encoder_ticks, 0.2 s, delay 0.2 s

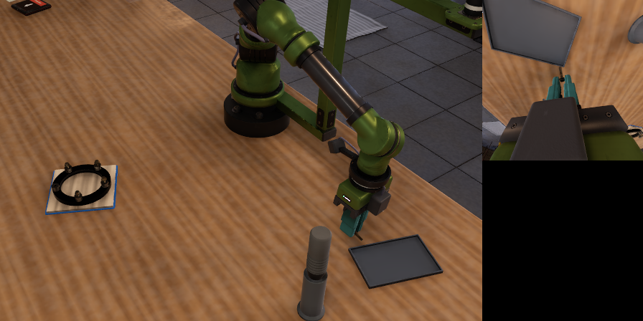R joints -50 48 44 85 -58 80 -19, 109 456 60, 2 -11 -99, 99 13 1, 11. Camera 685 932 802, -44 -64 -63, -83 56 0
1484,2598,2543,3018,1384,2956,1834,11

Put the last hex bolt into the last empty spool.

1571,2536,2500,3063,1383,3072,1692,0
